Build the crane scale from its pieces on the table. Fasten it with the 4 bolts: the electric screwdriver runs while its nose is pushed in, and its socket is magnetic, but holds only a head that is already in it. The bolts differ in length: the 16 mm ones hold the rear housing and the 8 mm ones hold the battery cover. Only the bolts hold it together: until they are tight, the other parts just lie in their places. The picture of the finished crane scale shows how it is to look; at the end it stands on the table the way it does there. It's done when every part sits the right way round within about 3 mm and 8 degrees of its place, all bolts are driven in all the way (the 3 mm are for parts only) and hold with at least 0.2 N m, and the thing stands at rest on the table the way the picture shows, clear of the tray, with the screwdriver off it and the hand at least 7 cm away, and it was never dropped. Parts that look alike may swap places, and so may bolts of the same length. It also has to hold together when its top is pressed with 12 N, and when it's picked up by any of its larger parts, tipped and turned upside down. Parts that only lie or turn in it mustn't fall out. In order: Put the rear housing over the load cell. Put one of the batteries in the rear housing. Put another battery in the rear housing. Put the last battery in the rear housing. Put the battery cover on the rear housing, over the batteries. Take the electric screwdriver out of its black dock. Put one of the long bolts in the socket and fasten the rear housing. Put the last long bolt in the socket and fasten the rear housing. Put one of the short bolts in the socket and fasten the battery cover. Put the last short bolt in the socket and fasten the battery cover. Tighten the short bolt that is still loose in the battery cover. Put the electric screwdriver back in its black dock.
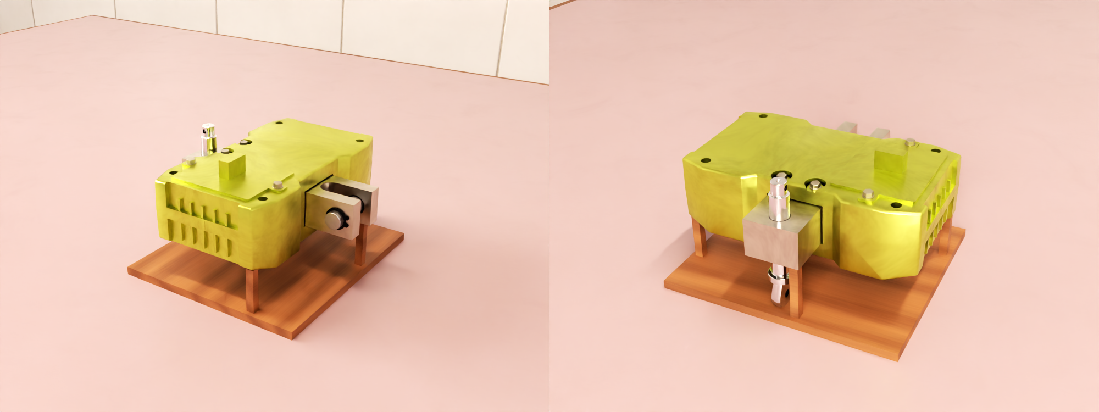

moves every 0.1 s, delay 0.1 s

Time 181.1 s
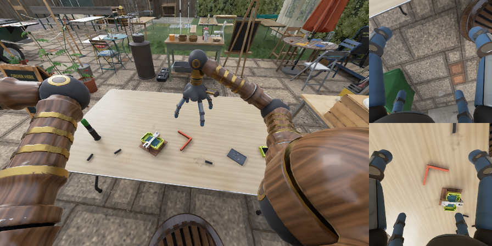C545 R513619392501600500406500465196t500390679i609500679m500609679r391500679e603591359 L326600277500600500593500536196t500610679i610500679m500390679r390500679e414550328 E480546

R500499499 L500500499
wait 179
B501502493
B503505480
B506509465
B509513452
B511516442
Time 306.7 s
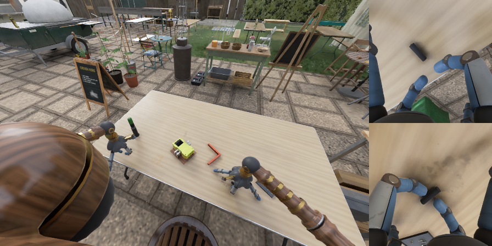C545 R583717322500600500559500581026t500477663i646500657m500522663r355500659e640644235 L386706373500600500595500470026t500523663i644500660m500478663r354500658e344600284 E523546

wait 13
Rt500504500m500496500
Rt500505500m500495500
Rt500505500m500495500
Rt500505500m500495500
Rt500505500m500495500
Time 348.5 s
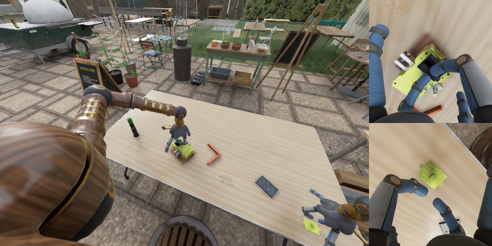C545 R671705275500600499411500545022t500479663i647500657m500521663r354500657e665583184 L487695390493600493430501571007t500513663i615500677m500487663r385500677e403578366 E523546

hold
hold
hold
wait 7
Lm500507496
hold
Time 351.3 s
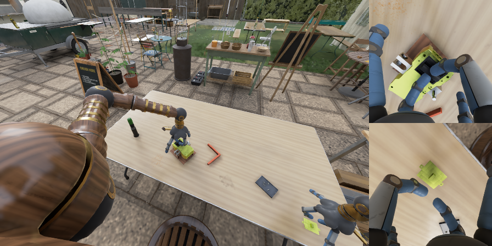C545 R671706275500600499411500545022t500479663i647500657m500521663r354500657e665583184 L487698390494600494430500572007t500513663i615500677m500487663r385500677e404580366 E523546

L499501498505500494500m500507495
Lm500507496
L499500499501500499500
hold
hold
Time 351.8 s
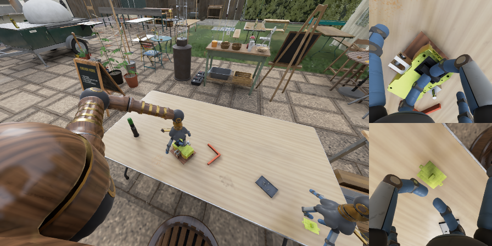C545 R671706276500600499411500545022t500479663i647500657m500521663r354500657e666583184 L488698391500600499430500572005t500512662i615500677m500488663r385500677e400580364 E523546

hold
hold
hold
Lt500497498m500503497
Lt500501500m500501500
Lm500499500
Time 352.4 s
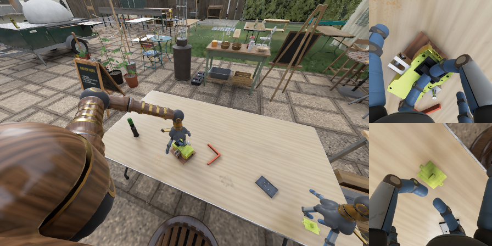C545 R671706276500600499411500545022t500479663i647500657m500521663r354500657e666583184 L488699390499600499430500572005t500512662i615500677m500488663r385500677e399580364 E523546

Lt500502500m500498500
hold
hold
Lt500502500i504500498m500497500r496500498
Li506500497m500497500r494500497
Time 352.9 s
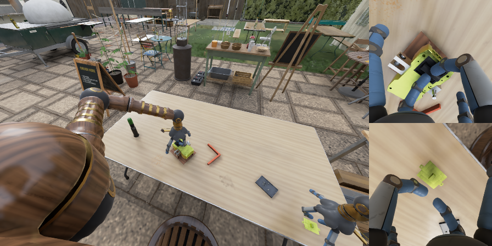C545 R671706276500600499411500545022t500479663i647500657m500521663r354500657e666583184 L488699390499600499430500572009t500514662i615500677m500486663r385500677e399580364 E523546

Li507500497r493500497
Li513500493r488500494
Lt500504500i518500489m500497500r485500491
Li518500488m500497500r484500489
Li514500490r486500490
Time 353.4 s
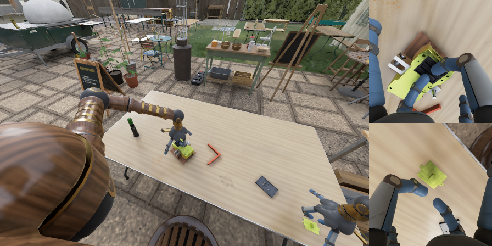C545 R671706276500600499411500545022t500479663i647500657m500521663r354500657e666583184 L488699390499600499430500572014t500517662i630500670m500483663r371500670e399580364 E523546

Li509500493r490500493
L499498500t500502500m500497500r493500495
L498495500i503500497r496500497
L498491500t500505500m500494500
L498488500t500509500m500491500
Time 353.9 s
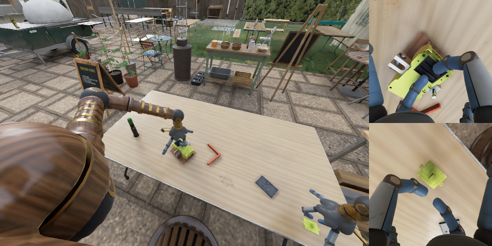C545 R671706276500600499411500545022t500479663i647500657m500521663r354500657e665583184 L488698391499600499430500572022t500521662i644500659m500479663r355500658e399580364 E523546

L499486499t500505500m500495500
L499485499t500508500m500492500
L499486500t500504500m500496500
L499487500t500507503m500491504e501490501
L499490499t500509510m500488512
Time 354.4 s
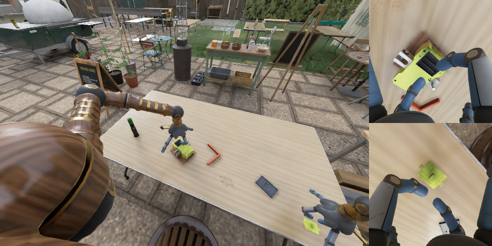C545 R671706276500600499411500545022t500479663i647500657m500521663r354500657e666583184 L487691391500600500430500572042t500531662i646500658m500469663r355500658e397576364 E523546

Lt500512515m500488514
Lt500509511m500492510
hold
Lt500503502
Lt500501500
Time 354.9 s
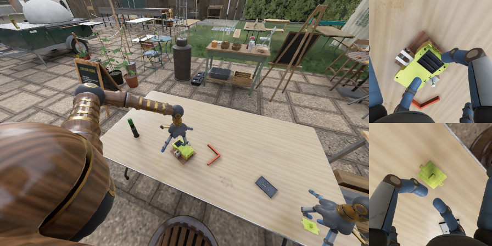C545 R671707276500600499411500545022t500479663i647500657m500521663r354500657e665584185 L487690391499600499430500572069t500544678i646500658m500455677r355500658e397575364 E523546

hold
hold
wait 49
Lt500505502i498500502m500495502r502500501
Lt500521506i488500510m500477506r512500509
Lt500542506i475500517m500457505r523500515
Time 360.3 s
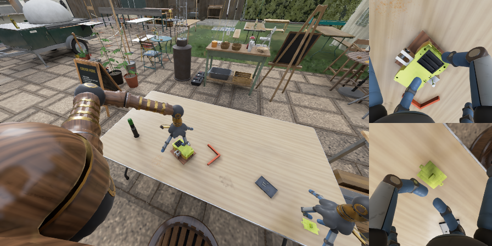C545 R671707276500600499411500545022t500479663i647500657m500521663r354500657e665584185 L487690391499600499430500572072t500546678i645500658m500455678r356500659e397575364 E523546

Lt500554500i469500518m500450500r523500513
Lt500542496i475500513m500456496r515500507
Lt500523495i486500506m500473495r511500503
Lt500509497r506500501
Lr504500501
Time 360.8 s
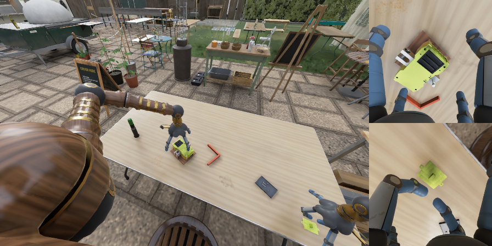C545 R671707276500600499411500545022t500479663i647500657m500521663r354500657e665584185 L487690391499600499430500572193t500607680i612500678m500394680r386500678e397575364 E523546

hold
hold
Lt500499500
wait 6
L498498500
L493491502
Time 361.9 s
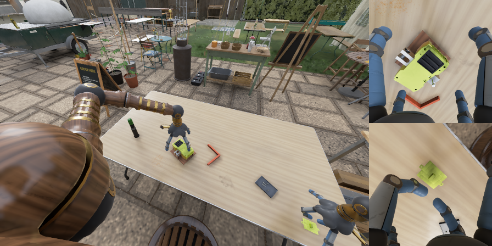C545 R671707276500600499411500545022t500479663i647500657m500521663r354500657e665584185 L487690391499600499430500572196t500609679i610500679m500390679r390500679e397575364 E523546

L488481504
L481471506
L475464508e481474490
Re501502501 L472459509
L471459511t500498500i498500500m500502500r502500500e480472486
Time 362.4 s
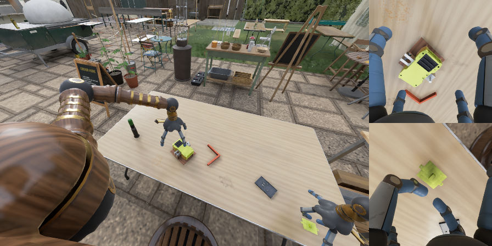C545 R671709275500600499411500545022t500479663i647500657m500521663r354500657e665585185 L479677394500600500430500572196t500609679i610500679m500390679r390500679e390569360 E523546

L469463511500498500500t500496502i495500502m500505502r505500502
L467463512500497500500t500492503i488500504m500512504r512500504
L463472513499494500500t500483504i474500506m500527506r526500506e481482484
L460481514499491500500t500478504i467500505m500533505r533500505
L457489516500488500500t500475502i462500502m500538502r538500502
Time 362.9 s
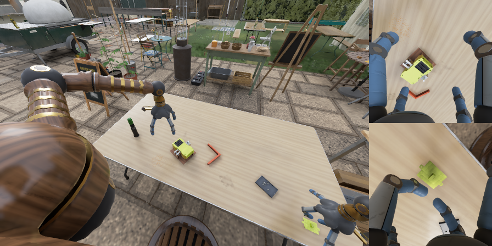C545 R671706276500600499411500545022t500479663i647500657m500521663r354500657e666584184 L461657401500600500425500567167t500596682i592500684m500409684r408500684e378553350 E523546

L455495516500486500500t500480500i470500499m500529499r530500499e483497484
L454496516500484501500t500485498i479500496m500521496r521500496
L453497516500483501500t500485496i479500492m500521492r521500492
L452499516500483500500t500492497i492500495m500509495r508500495e486501485
L449500517501484500500t500495497i504500497m500496497r496500497
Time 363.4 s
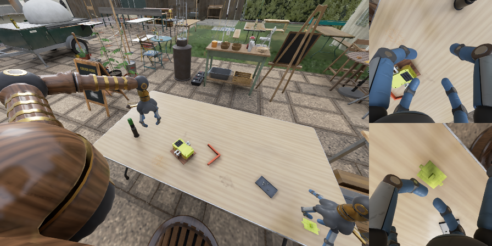C545 R671707276500600499411500545022t500479663i647500657m500521663r354500657e666584185 L436654410500600499410500543094t500565681i549500680m500451679r451500680e368551340 E523546

L450499517501484500500t500501498i516500500m500483500r484500500e489502488
L451499516500483500500t500492499i506500501m500494501r494500501
L452500517500483501500e494503493
L453500518501484501500t500499500i498500500m500502500r502500500
L455498517501485501500t500498500i494500500m500506500r506500500e497503497
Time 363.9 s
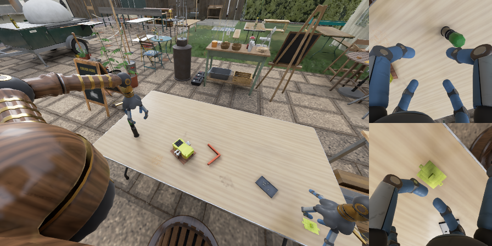C545 R671706276500600499411501545022t500479663i647500657m500521663r354500657e666584185 L410654419500600499401500512093t500557679i556500679m500444679r443500679e361552333 E523546

L458499514501485501500t500493500i492500500m500508500r508500500
L466499511501488501500t500488500i487500500m500512500r513500500
L476500507500492500500t500488500i494500500m500506500r506500500e501503501
L488499503500496500500t500495500i494500500m500506500r506500500
L496499501t500498500i498500500m500501500r502500500
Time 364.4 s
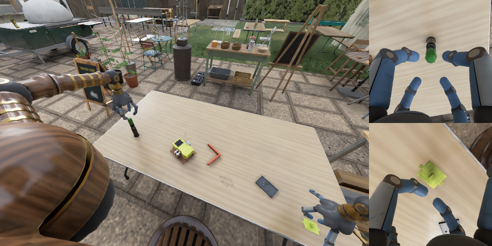C545 R671706276500600499411501545022t500479663i647500657m500521663r354500657e666583185 L391654426501600499400501490072t500546679i546500679m500454679r454500679e360554331 E523546

Lt500496499i491500498m500508498r508500498
Lt500491497i485500495m500514495r515500495
Lt500489496i483500494m500517494r517500494
Lt500501501i505500502m500496502r496500502
Li511500504m500490504r489500504
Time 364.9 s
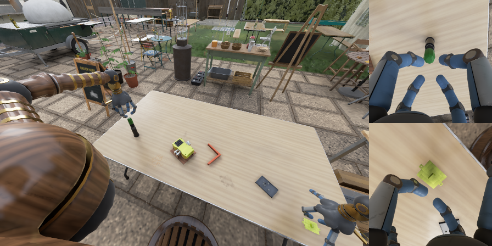C545 R671705276500600499411501545022t500479663i647500657m500521663r354500657e666583184 L391653426500600500400500490048t500536676i530500675m500469674r470500675e360553331 E523546

Lr488500504
Li505500501
hold
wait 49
R500502497
R500509492500499500500
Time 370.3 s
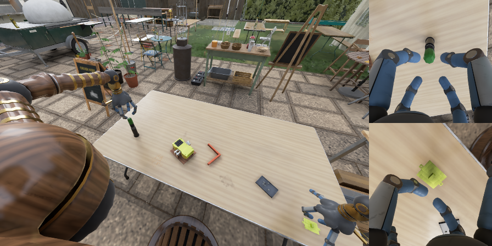C545 R671705276500600499411501545022t500479663i647500657m500521663r354500657e666583184 L391653426500600500400500490065t500542679i543500679m500458679r457500679e360553331 E523546

R501516488500498500500
R502518487501498500500
R503516488
R501513492500499500500e499505501
R501510496
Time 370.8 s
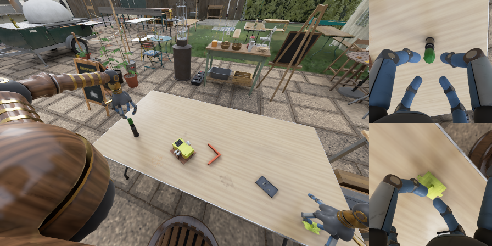C545 R672713271500600500410500543022t500479663i647500657m500521663r354500657e664587181 L391653426500600500400500490065t500542679i543500679m500458679r457500679e360553331 E523546

R500509498
R500509498
R500505499
hold
hold
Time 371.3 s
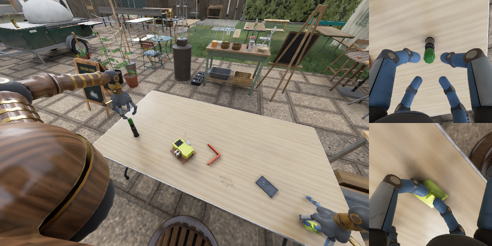C545 R672718269500600499409500542022t500479663i647500657m500521663r354500657e664590182 L391654426500600500400500490065t500542679i543500679m500458679r457500679e360554331 E523546

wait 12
Rt500504500m500496500
Rt500505500m500495500
Rt500505500m500495500
Rt500505500m500494500
Rt500505500m500495500
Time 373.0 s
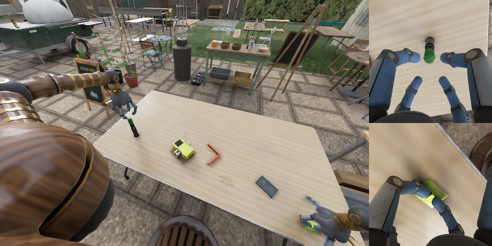C545 R672718270500600499409500542013t500484663i647500657m500517663r354500657e664590182 L391654426500600500400500490065t500542679i543500679m500458679r457500679e360554331 E523546

Rt500505500m500494500
Rt500505499m500494499
Rt500501498i499500501m500497497r501500501
Rt500503497i496500504m500495495r506500505
Ri492500507r507500506
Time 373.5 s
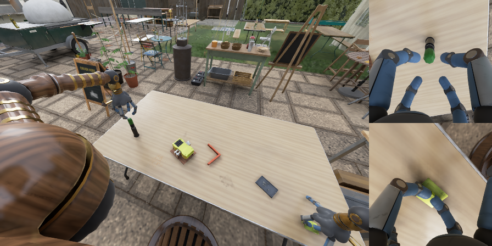C545 R672718270500600499409500542004t500489664i646500657m500512664r354500657e664590182 L391654426500600500400500490065t500542679i543500679m500458679r457500679e360554331 E523546

Rt500504497i491500507m500494496r508500506
Ri492500507r508500506
Ri493500505r508500506
Ri492500506r508500505
Rr508500505
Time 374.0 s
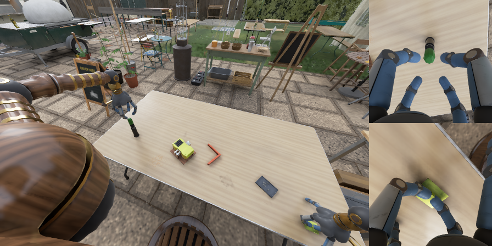C545 R672718270500600499409500542004t500489663i634500667m500512663r366500667e664590182 L391654426500600500400500490065t500542679i543500679m500458679r457500679e360554331 E523546

Ri495500503r508500505
Ri499500500r508500505
Rr508500505
R500495499t500503498i498500501m500495497
R500487499m500496497r505500503
